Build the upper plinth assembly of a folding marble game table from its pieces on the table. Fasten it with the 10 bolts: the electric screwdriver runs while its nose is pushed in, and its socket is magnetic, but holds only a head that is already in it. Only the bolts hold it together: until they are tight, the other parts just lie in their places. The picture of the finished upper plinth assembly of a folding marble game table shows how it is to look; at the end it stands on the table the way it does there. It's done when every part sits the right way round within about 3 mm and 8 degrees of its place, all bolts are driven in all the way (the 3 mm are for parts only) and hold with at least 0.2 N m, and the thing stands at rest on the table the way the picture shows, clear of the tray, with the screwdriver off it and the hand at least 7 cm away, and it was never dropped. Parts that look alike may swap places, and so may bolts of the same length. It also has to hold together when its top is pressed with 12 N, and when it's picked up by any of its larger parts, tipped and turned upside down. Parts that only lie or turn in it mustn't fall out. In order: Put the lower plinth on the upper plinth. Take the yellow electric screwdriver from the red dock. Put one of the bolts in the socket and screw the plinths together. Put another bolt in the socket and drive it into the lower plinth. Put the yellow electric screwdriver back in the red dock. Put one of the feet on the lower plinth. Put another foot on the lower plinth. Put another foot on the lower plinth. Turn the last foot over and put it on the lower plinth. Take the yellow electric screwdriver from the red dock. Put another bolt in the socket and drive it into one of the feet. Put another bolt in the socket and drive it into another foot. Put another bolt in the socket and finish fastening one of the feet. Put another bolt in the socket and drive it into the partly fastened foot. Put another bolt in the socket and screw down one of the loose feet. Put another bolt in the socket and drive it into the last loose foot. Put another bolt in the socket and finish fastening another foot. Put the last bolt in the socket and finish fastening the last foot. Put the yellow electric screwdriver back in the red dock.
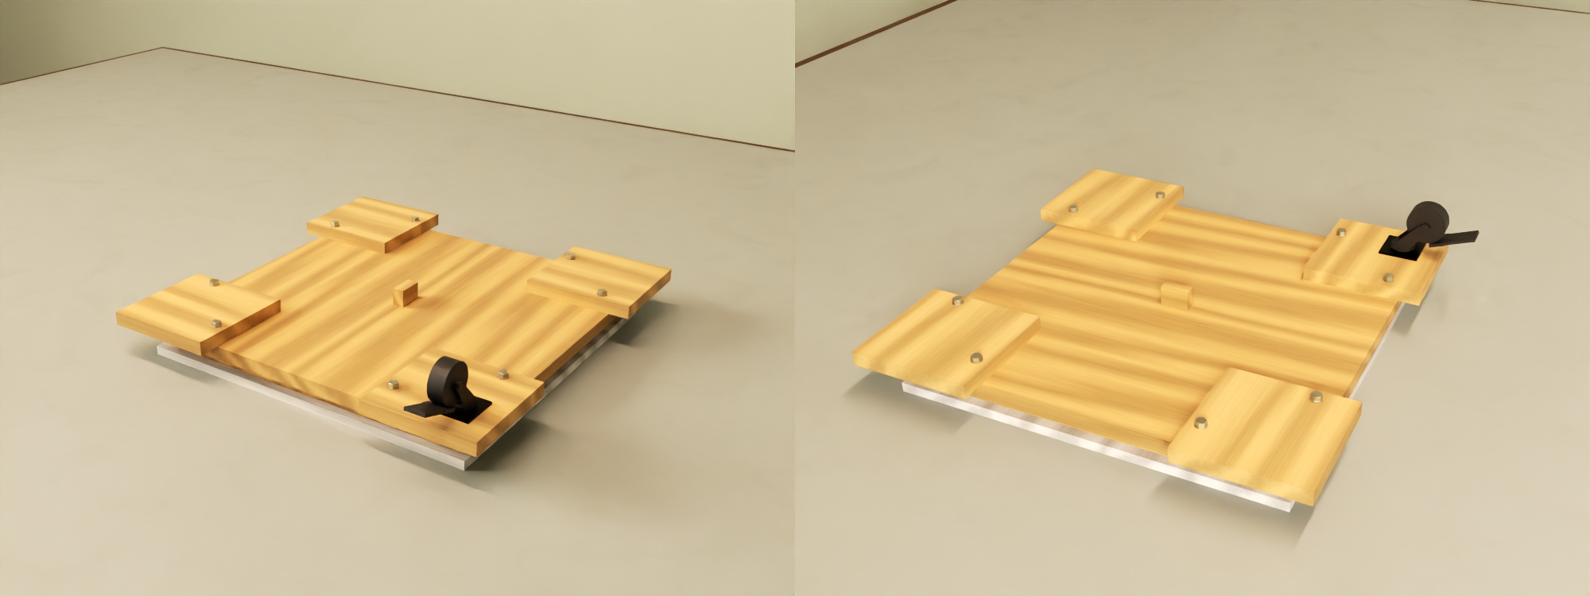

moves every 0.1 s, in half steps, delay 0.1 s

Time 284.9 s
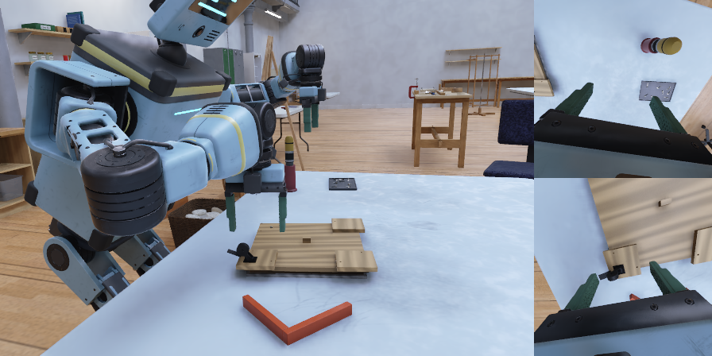C514 R492573439499600499599501488090e453532374 L533540562500600501531499595100e503514627

hold
hold
hold
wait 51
R495500491500506500500
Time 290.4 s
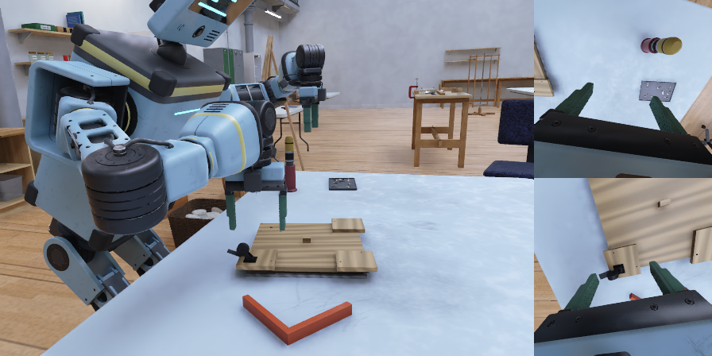C514 R492573439499600499599501488090e453532374 L533540562500600501531499595100e503515627

R489502478500512500500
R478502456500524500500
R470500439500536500500
R463498422500548500500
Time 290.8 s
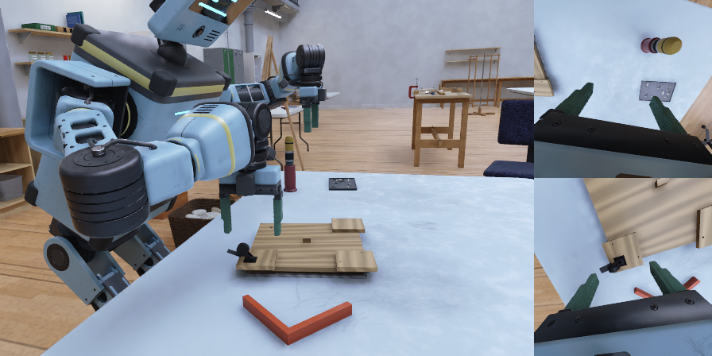C514 R488573432499600499597501475090e448532371 L533541562500600500531499595100e503515627

R456498411500554500510
R453500404500556500500
R451502402500558500500
R451502402500560500500
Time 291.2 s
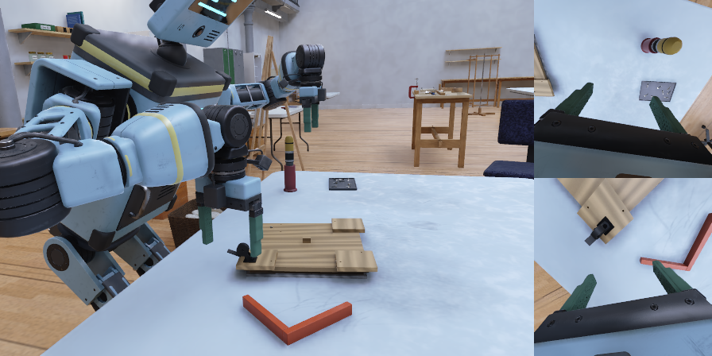C514 R479573413499600499579500439100e426527363 L533541562500600500531500595100e503515627

R453500404500558500500
R453500402500558500500
R453500402500558500500
R451498402500558500500
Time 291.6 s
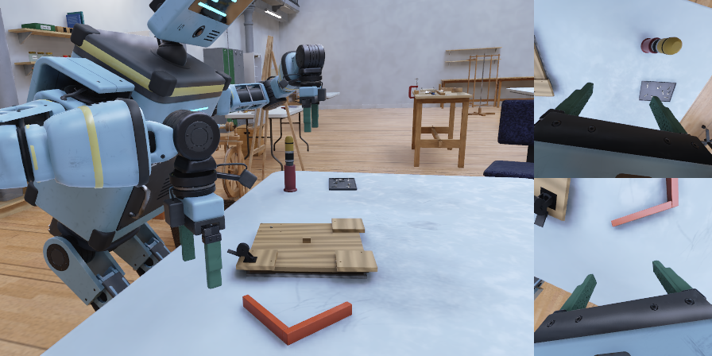C514 R469573392499600500546500411100e401519361 L533541562500600500531500595100e503515627

R451498402498558500500
R451500404498558500500e432470521
R451502402500558500500
R451500404500558500500
